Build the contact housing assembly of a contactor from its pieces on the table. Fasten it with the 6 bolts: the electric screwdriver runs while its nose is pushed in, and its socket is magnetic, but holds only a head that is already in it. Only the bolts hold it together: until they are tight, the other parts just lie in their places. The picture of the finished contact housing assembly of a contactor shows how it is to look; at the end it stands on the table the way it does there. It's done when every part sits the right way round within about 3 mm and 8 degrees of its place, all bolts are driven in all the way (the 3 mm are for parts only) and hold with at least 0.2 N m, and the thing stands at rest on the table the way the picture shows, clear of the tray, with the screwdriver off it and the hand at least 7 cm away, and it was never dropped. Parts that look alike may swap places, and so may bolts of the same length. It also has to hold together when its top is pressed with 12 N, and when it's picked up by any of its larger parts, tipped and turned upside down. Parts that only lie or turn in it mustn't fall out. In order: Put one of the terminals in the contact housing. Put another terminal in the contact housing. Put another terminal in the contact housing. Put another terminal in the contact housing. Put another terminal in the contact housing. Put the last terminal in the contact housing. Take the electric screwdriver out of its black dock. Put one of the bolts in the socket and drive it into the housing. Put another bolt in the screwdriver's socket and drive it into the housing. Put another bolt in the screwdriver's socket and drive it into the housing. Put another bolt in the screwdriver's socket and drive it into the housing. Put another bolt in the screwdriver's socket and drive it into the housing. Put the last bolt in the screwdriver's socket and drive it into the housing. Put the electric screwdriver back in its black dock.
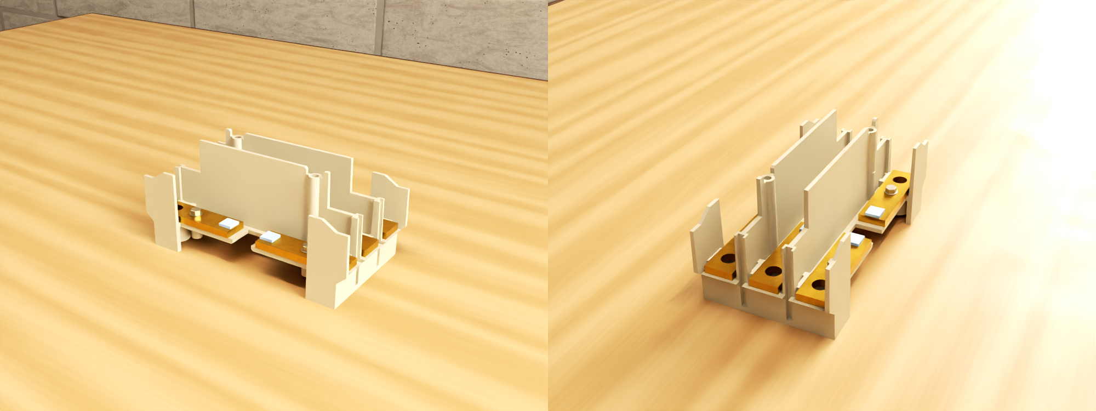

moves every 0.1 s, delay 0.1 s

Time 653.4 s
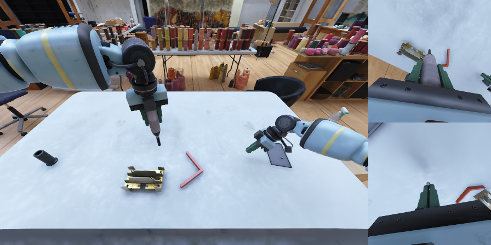C545 R579635338456590499453476415003e626562269 L470575331500600500595500532036e402516295 E500545

R461495497484526511500
R461495496483525511500
R460497495481524511500
R460495496480524511500
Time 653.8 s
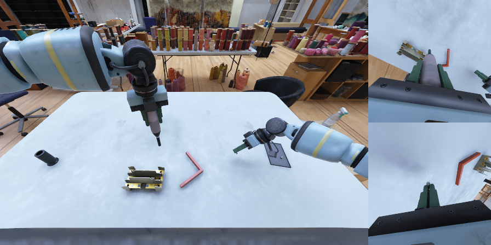C545 R560633337440580499430447452003e623565271 L470576332500600500595500532036e402517296 E500545

R460496495480523511500e494506506
R461494496479522511500
R461493497478521511500
R461493497477520511500
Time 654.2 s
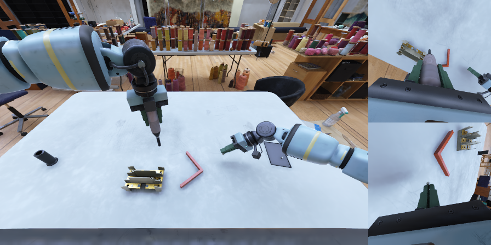C545 R542631335427569499431427497003e620567273 L470576331500600500595500532036e402517296 E500545

R461495497476519511500
R461495497476518510500e488508508
R461495497475518510500
R461494498474517511500
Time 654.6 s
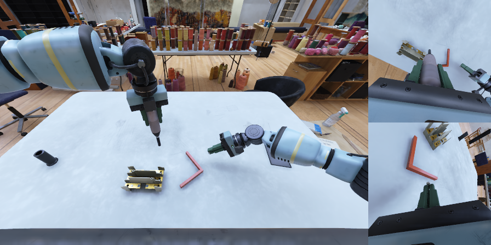C545 R525628334417556499449425542003e615571277 L470575331500600500595500532036e402517296 E500545

R462495498473515511500
R461493499473514511500e482510509
R460491499473513511500e480514507
R461491498473512510500e479523501
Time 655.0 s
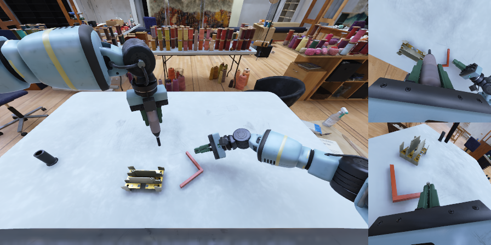C545 R508626333409541499474443578003e608576281 L470575331500600500595500532036e402517296 E500545

R462493496472510510500
R462493495472509511500e477525498
R463494495475508510500e476526496
R464496496480506507500
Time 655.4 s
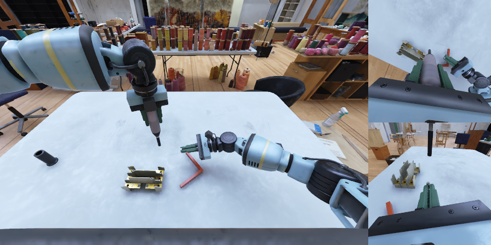C545 R491622332403526500494479598003e598586281 L470576332500600500595500532036e402517296 E500545

R464496499487504505500
R465497501494502502500
R469498501498500501500
R479498502
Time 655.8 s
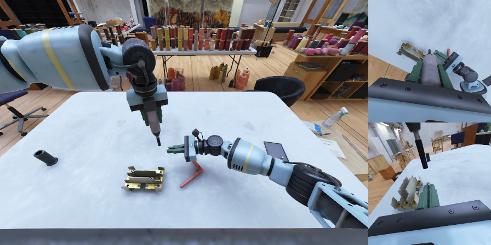C545 R476621331402518501501500600003e587591283 L470575331500600500595500532036e402517296 E500545

R489499500
R496499500
hold
hold
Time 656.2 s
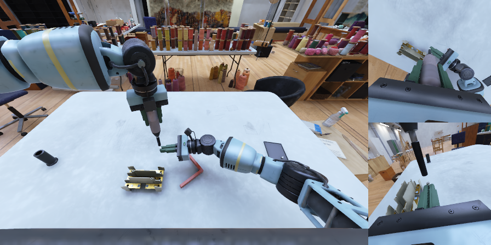C545 R470620332402518500500500600003e582592284 L470575331500600500595500532036e402517296 E500545

hold
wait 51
R500498499
R500494499
R499491499
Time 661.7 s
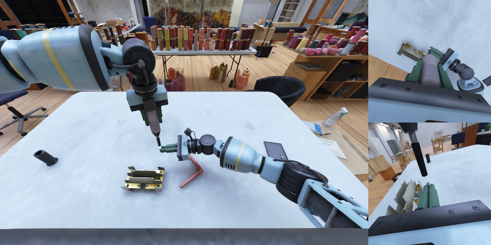C545 R470620331402518500500500600003e582592284 L470575331500600500595500532036e402517296 E500545

R499490499
R500492499
R500492499
R500494500
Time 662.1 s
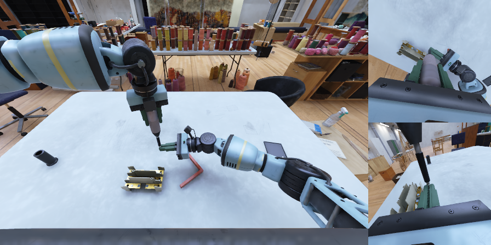C545 R469616331402518500500500600003e584590285 L470575331500600500595500532036e402517296 E500545

R499496500 L500499500500499500500
R499497500 L500500500500483500500
L500500499500461500500
L500500499500448500500e501492498
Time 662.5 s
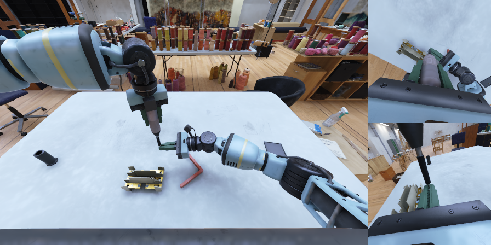C545 R469615331402518500500500600003e584589286 L470575332500600500591500541036e402516296 E500545

L500500499500445500500
L500500499500444500500e502490497
L500501499500445499500
L500500499500478499500
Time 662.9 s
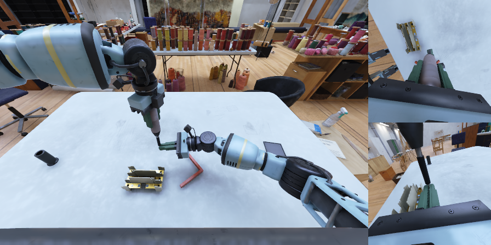C545 R469615331402518500500500600003e584589286 L470576332499600500534501594036e403513295 E500545

L500500500500523500500
L500500500500548500500e498507502
L500499500499555500500
L500499500499556500500
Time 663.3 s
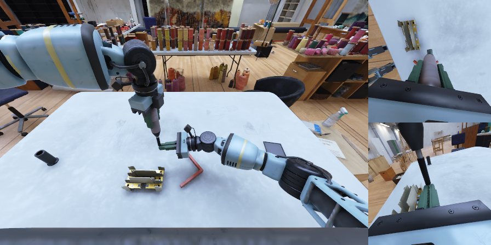C545 R469615332402518500500500600003e584589286 L470576332499600500546500589036e402514295 E500545

L501499500499555500500e498508502
L501499500500539499500
R501499500 L501499499500517500500
L500498500500504500500
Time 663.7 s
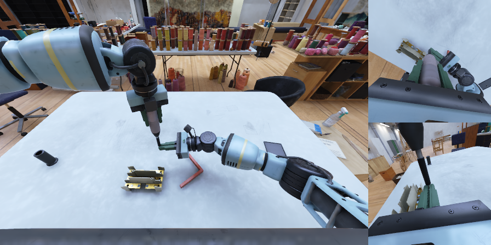C545 R469614331402518500500500600003e584589286 L470576331499600500594501535036e402517296 E500545

L500499500
hold
hold
hold
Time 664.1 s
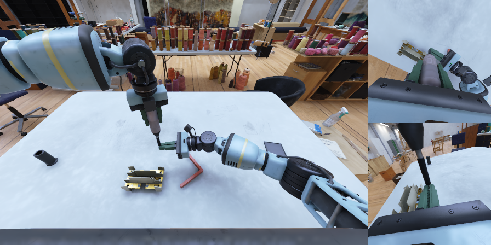C545 R469614331402518500500500600003e584589286 L470575331499600500595500532036e402517296 E500545

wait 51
R500500500500500500514
R500500499
hold
hold
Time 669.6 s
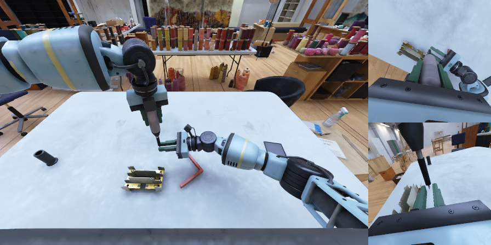C545 R469614331402518500500500600016e584589286 L470575331499600500595501532036e402517296 E500545

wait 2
R502500500
R507501500
R512501499 L500499497
R516502497500499499500 L499500492
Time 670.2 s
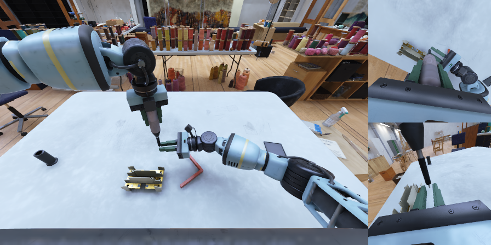C545 R471614331402518500500500600017e585589286 L470575331499600500595501532036e402517296 E500545

R509504491500495496500 L496502483
R497508483501490493500 L493504471
R484510478501486492500 L491507462e481497489
R476513476501485491500 L491510457
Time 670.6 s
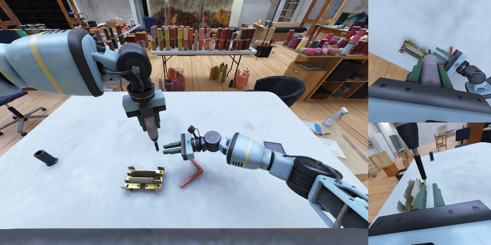C545 R473616327403523493493500600017e587586286 L468577324499600500595501532036e397517294 E500545

R477514479501488492500 L493515460
R486517485501492495500 L496521469
R494516494501496498500 L498523481e495508500
R499515499e494506500 L500526492
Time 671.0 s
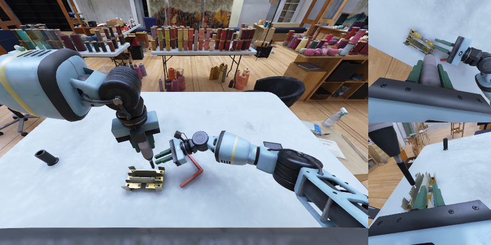C545 R465623319409533477476500597017e578585291 L465585308499600501595500532036e391519291 E500545

R500513501 L500527498
R500506502500500500500 L500522500
R500509499 L499520499
R500503500 L500512501
